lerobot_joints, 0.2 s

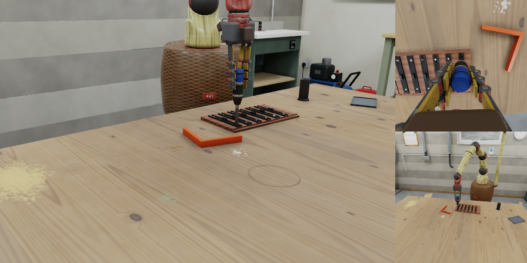R joints 1 18 32 87 2 41 -30, 623 -1 152, 4 3 -100, 45 -89 -1, 31. Torso joints 213. Base. Camera 1772 -334 389, -93 17 -32, 17 98 2
{"j1.pos": 0.9, "j2.pos": 18.3, "j3.pos": 32.0, "j4.pos": 86.9, "j5.pos": 2.4, "j6.pos": 41.0, "j7.pos": -29.7, "grip.pos": 23, "t1.pos": 212.7, "forward.pos": 0.0, "left.pos": 0.0, "turn_left.pos": 0.0}

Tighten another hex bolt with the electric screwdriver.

{"j1.pos": 0.9, "j2.pos": 18.3, "j3.pos": 32.3, "j4.pos": 87.1, "j5.pos": 2.4, "j6.pos": 40.3, "j7.pos": -29.7, "grip.pos": 0, "t1.pos": 212.5, "forward.pos": 0.0, "left.pos": 0.0, "turn_left.pos": 0.0}
